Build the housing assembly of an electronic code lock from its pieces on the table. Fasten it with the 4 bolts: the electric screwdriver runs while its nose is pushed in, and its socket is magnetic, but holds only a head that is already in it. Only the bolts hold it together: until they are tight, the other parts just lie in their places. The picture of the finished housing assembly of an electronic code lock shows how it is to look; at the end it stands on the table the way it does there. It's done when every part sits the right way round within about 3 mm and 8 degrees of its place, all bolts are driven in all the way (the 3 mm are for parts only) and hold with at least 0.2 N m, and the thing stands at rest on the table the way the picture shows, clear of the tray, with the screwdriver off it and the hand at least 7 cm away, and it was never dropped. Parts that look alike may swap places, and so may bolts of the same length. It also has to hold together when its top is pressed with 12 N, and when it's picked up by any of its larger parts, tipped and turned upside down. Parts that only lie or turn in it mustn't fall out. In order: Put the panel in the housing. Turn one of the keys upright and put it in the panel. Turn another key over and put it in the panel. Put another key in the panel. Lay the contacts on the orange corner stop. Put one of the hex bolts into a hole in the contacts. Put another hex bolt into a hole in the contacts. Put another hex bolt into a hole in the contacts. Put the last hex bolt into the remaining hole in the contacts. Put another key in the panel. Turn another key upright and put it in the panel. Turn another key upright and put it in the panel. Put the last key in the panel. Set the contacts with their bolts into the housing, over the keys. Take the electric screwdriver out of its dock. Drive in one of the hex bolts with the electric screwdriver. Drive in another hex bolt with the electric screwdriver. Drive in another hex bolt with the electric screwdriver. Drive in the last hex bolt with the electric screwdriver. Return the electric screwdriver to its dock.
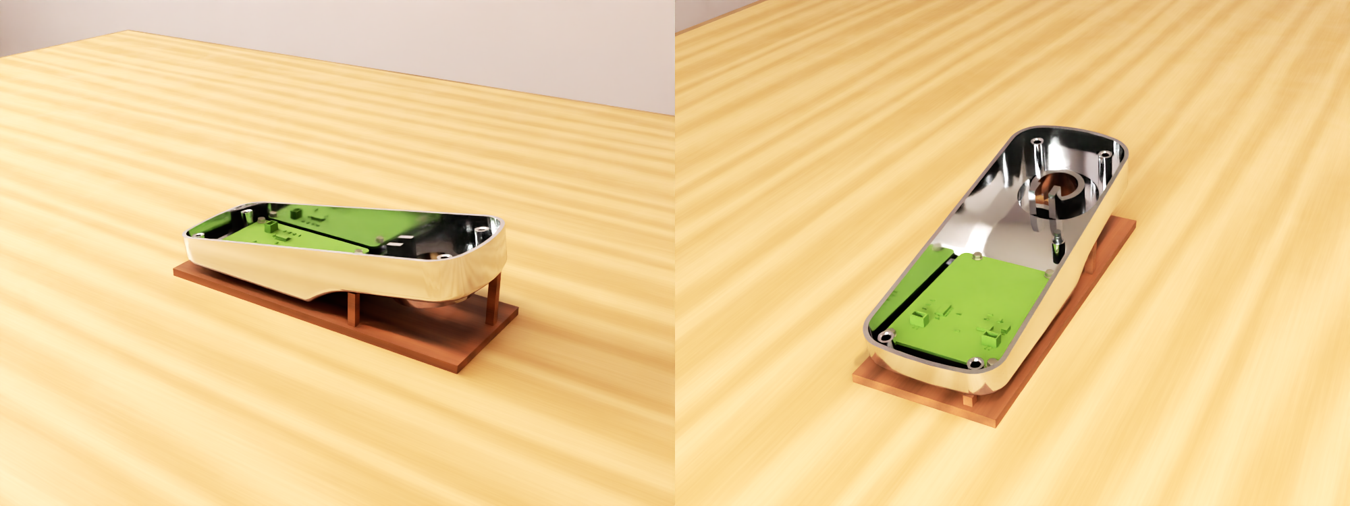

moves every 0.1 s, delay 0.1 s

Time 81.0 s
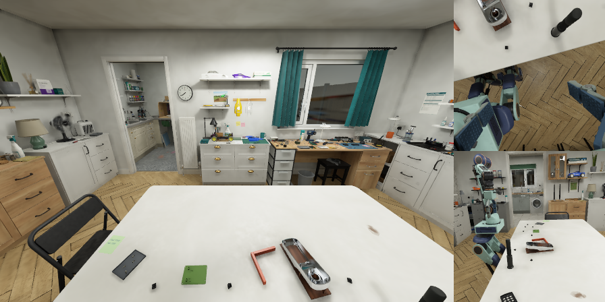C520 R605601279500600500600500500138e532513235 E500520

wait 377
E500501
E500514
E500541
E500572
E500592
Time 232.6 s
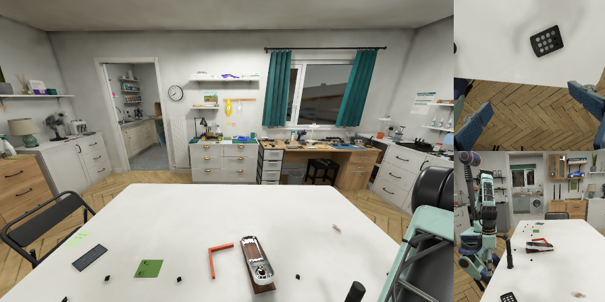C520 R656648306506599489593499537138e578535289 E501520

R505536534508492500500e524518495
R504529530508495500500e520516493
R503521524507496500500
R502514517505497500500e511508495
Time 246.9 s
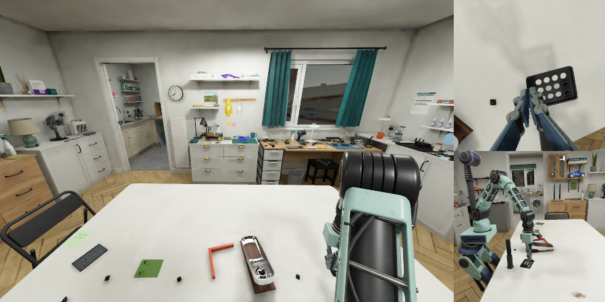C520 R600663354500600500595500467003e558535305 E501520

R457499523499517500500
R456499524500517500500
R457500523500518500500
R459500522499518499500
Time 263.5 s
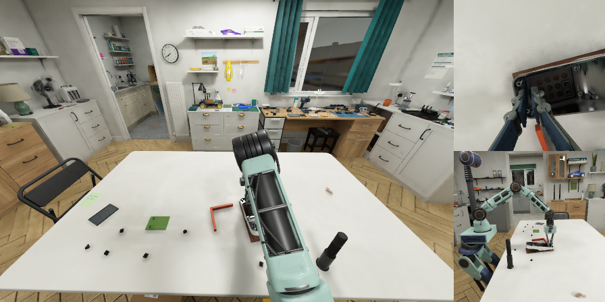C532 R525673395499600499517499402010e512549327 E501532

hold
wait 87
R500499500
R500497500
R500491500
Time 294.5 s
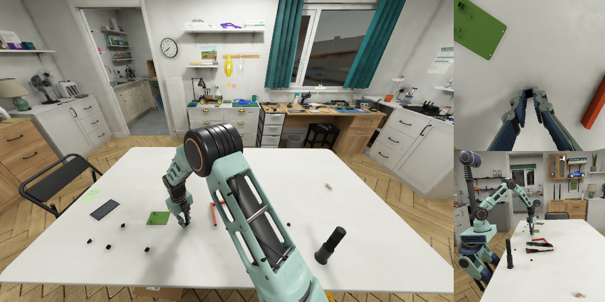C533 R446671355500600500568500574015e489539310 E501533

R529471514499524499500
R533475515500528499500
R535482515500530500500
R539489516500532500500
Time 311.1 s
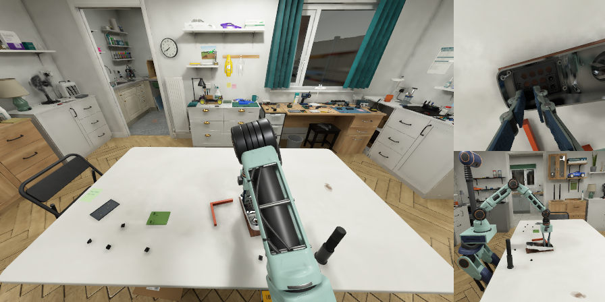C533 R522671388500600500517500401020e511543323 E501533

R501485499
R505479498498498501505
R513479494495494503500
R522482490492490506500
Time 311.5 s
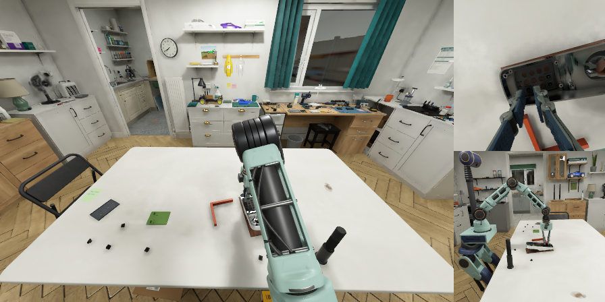C533 R523665388499600499518500402023e512540321 E501533

R532485485489486509500
R540488481487483511500
R545493478485481513500
R544496477486481515500
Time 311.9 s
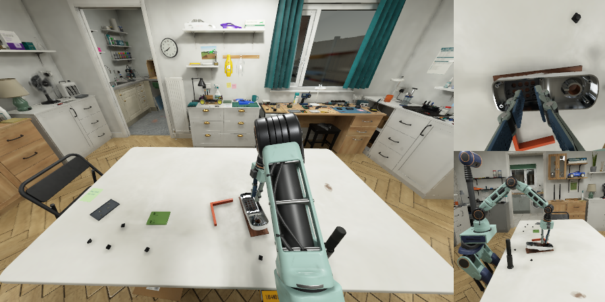C533 R536658382489598484538489408025e525540323 E501533

R543498478487482516500
R542500478487482516500
R542505479488482517500
R543510479488483519500
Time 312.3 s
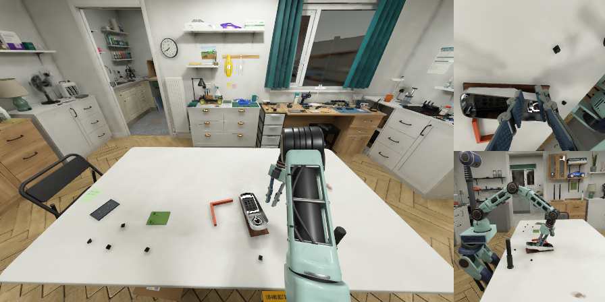C533 R554656372475588460564484425025e543551329 E501533

R542516479489485519500
R537523481491487517500
R527525485493491513500
R517525489495494509500
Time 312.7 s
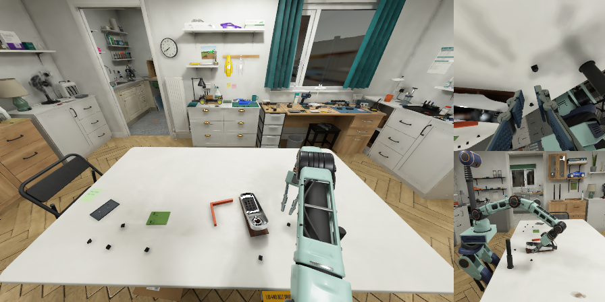C533 R572662363464573441582494443025e561574334 E501533

R508519495498496504500
R502512499
R500505500500500500500
R500502500
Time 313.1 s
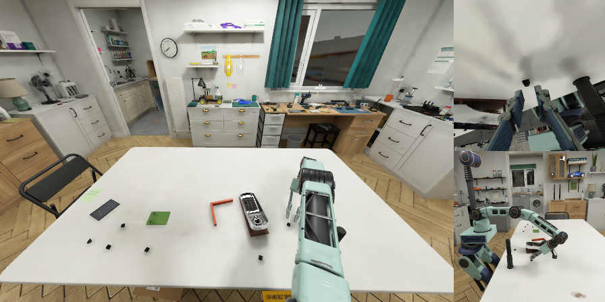C533 R577670361462567436586500449025e566588334 E501533

hold
hold
hold
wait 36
R499502499
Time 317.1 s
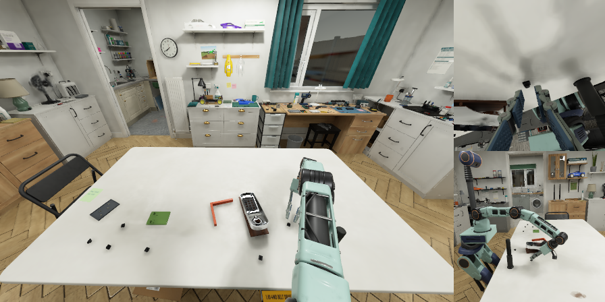C533 R577670361462566436586499448025e566589334 E501533

R498504498
R497507497
R497508496
R497508496
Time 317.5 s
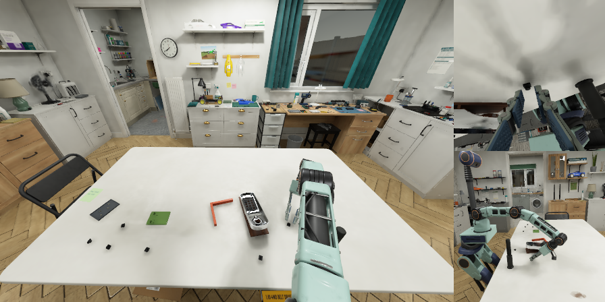C533 R576673360462566436586499448025e566588334 E501533

R497506497
R498504498
hold
hold
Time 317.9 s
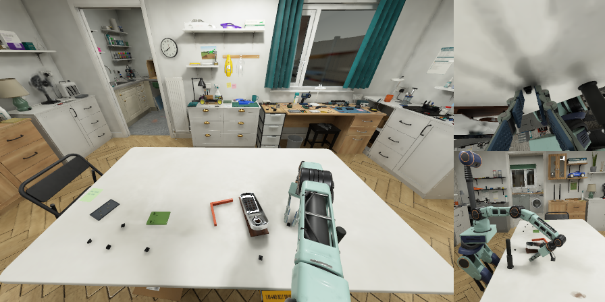C533 R575675358462566436586500448025e565588335 E501533

hold
hold
R500500500500500500485
hold
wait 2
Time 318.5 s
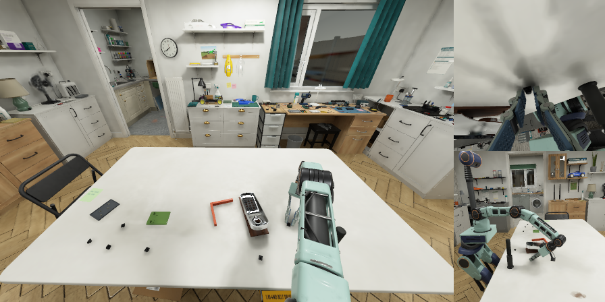C533 R575675358462566436586500448015e565588335 E501533

hold
R500500500500500500494
R500500500500500500504
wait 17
R499499500501500500500
R499497499502500499500
R499494499507500495500
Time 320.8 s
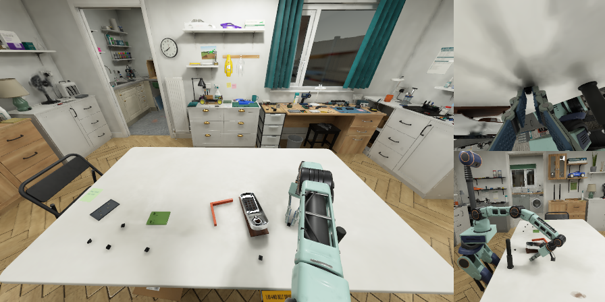C533 R575675358462567436586500448015e565587334 E501533

R499493499513500492500e483442494
R498493497519499488500
R497495496524499486500
R498495496527500484500
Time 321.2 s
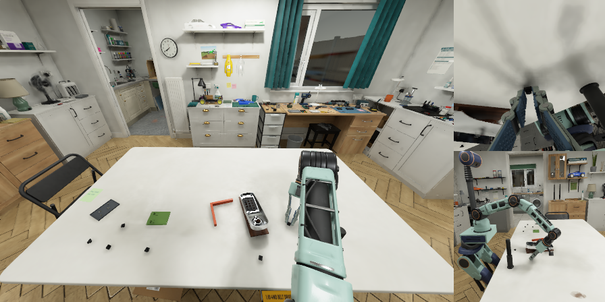C533 R574673357470581449586500448015e559565332 E501533

R498496496528500483500
R497499495528500483500
R497501494526500484500
R498503495523500486500
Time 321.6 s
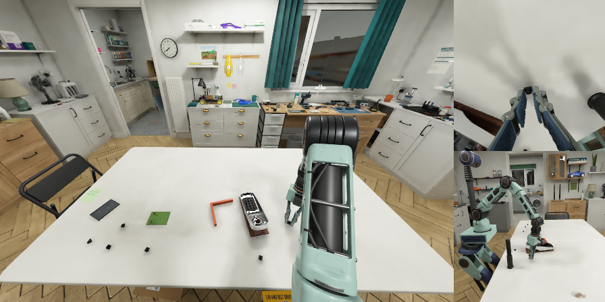C533 R573672356492599487586500449015e548536317 E501533

R498504496518500489500
R499504498511500493500
R500503499505500497500
hold
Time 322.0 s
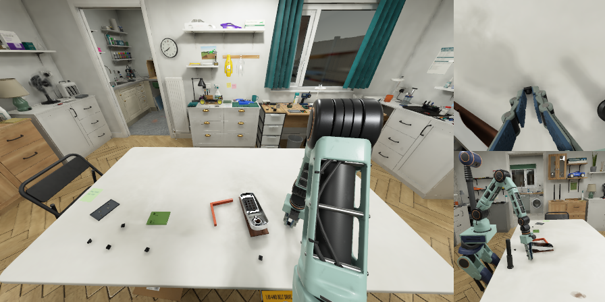C533 R572674354509599514586500449015e544527309 E501533

R500501500500500500514
R500500500500500500510
hold
hold
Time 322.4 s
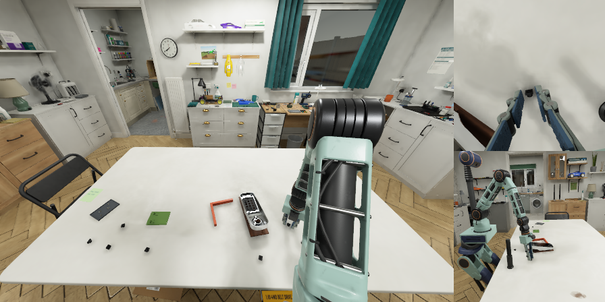C533 R572674354510598516586500449025e545527308 E501533

hold
R500499500
R500497500
R500495500498500501500
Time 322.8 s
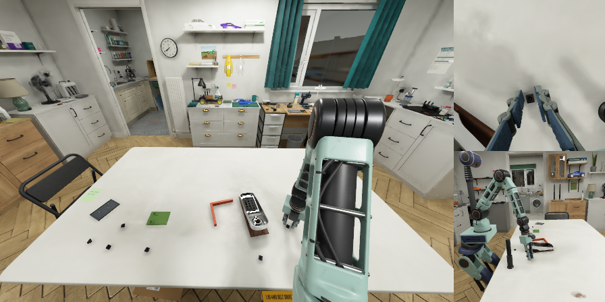C533 R572674354510598516586500449025e545527308 E501533

R500493499495500503500
R500493498492500504500
R499496497491499505500
R498499498492499505500
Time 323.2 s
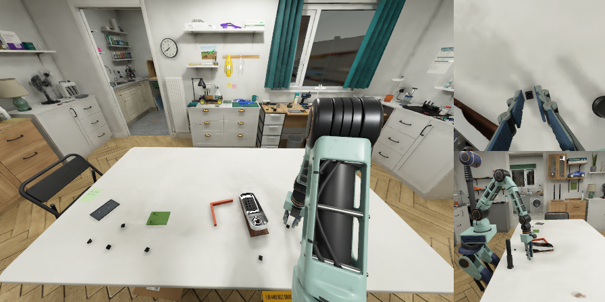C533 R571671353505600507586499449025e544526308 E501533

R499501499493500504500
hold
R500500501499500501500
R500500500
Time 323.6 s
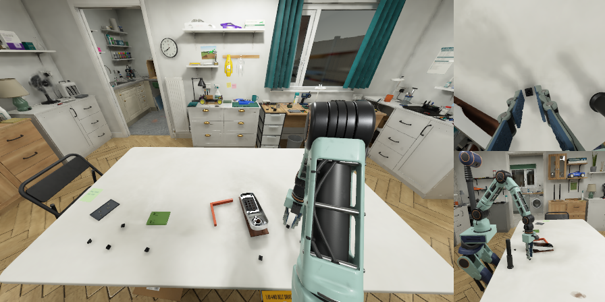C533 R571671353500600499586499449025e544529311 E501533

hold
hold
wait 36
R500501500500501500500
R500503499500503500500
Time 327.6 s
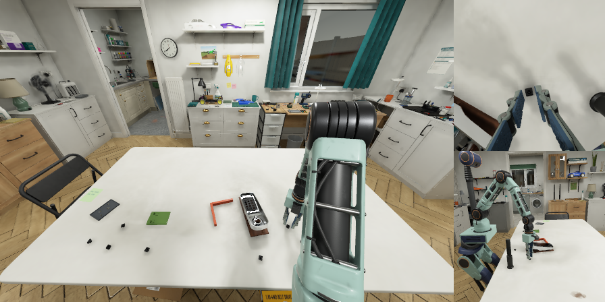C533 R571671353500600499586500449025e545529311 E501533

R499506499500504500500
R498508499500504500500
R498507500500503500500
R499504500
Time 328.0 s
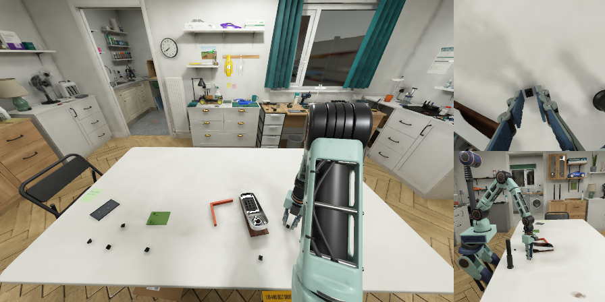C533 R571673353500600499584500445025e545530312 E501533

hold
R500501500
hold
hold
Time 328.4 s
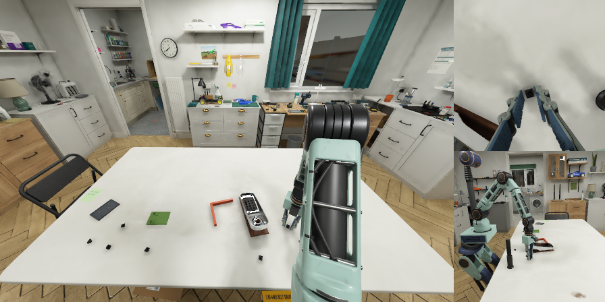C533 R570674353500600499583500444025e545531313 E501533

R500500500500500500484
hold
hold
hold
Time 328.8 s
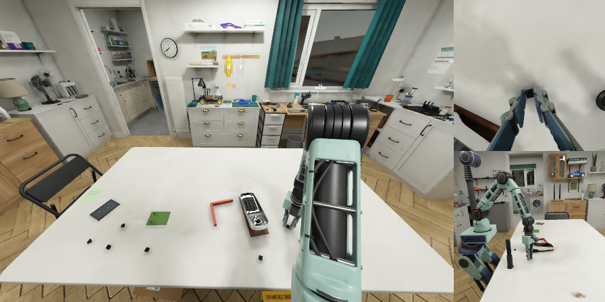C533 R571674353500600499583500444015e545531313 E501533

hold
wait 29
R500499500
R500497500
R499493501500501500500
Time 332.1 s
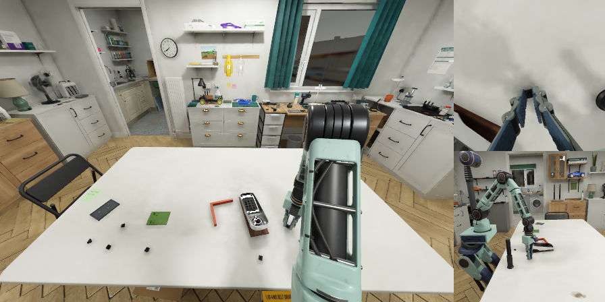C533 R570674353500600499583500444015e545531313 E501533

R495486505500503500500
R489479510500506500500
R482474516500509500500
R477473521500512500500
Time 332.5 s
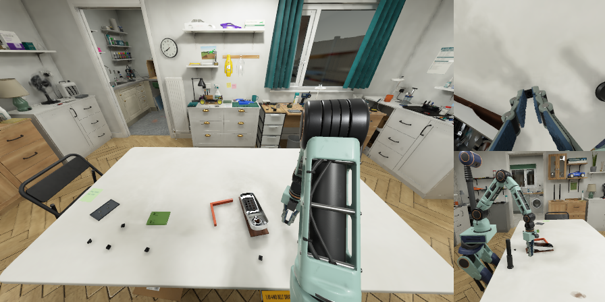C533 R567667355500600500579500439015e541528310 E501533

R473476525500515500500
R470482527500517500500
R468489530500519501500
R468495531500519501500
